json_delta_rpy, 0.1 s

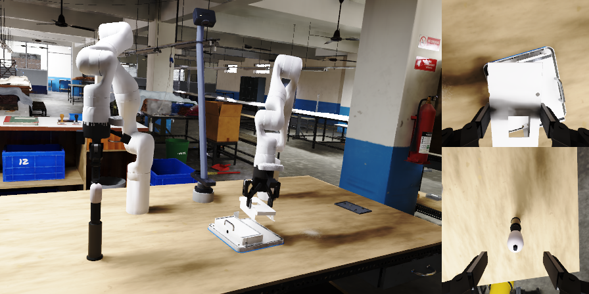R 403 -554 271, 0 1 -100, 98 -17 0, 84. L 435 16 128, 4 -5 -100, -22 -98 4, 71. Camera 1456 -725 551, -86 47 -18, 47 88 8

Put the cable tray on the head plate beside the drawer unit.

{"left": {"position": {"x": -0.6, "y": 5.5, "z": -5.9}, "rotation": {"roll": 0.7, "pitch": 0.7, "yaw": 4.2}, "grip": 0.72}}
